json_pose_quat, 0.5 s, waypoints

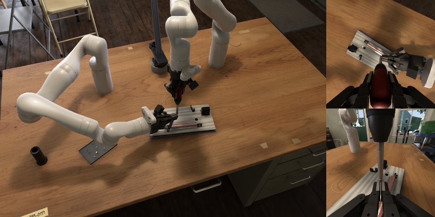R 426 -73 95, -25 92 -30, 97 26 0, 2. L 421 -51 254, 1 1 -100, 36 -93 0, 32. Camera 1155 -357 1109, -60 20 -77, 31 95 0
{"right": {"position": [0.426, -0.073, 0.095], "rotation": [0.468, -0.491, -0.641, -0.359], "gripper": 0.002}, "left": {"position": [0.421, -0.051, 0.254], "rotation": [0.002, -0.983, -0.185, -0.004], "gripper": 0.032}}

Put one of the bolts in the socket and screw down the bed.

{"right": {"rotation": [0.469, -0.491, -0.641, -0.359], "gripper": 0.000}, "left": {"position": [0.421, -0.051, 0.253], "rotation": [0.005, -0.886, -0.464, -0.005], "gripper": 0.000}}
